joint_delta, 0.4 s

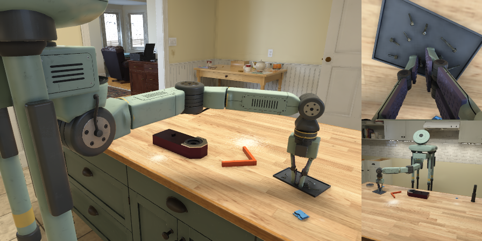R joints -5 91 93 70 88 88 -75, 771 -314 780, 0 0 -100, 16 -99 0, 11. Torso joints 615. Base. Camera -4 -515 1222, 69 65 -32, 68 -73 -1

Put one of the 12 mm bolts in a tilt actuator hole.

R500500500499500500501495 B500500500
